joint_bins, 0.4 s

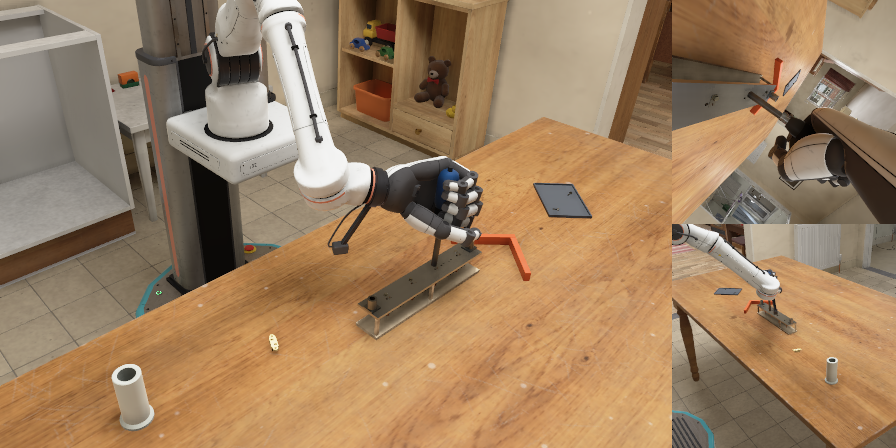R joints 21 41 94 -66 -83 -22, 802 -14 162, 94 28 -17, -31 93 -18, 0, tips 49 92 145, 29 59 90, 8 55 92, -14 51 85, -31 49 80. Torso joints 448. Base. Camera 1228 -779 717, -60 58 -55, 69 73 1

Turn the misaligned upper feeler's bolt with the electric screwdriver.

129 156 77 110 69 170 0 128 128 128 128 128 128 128 128 128 128 128 128 128 129 129 128 128 128 128
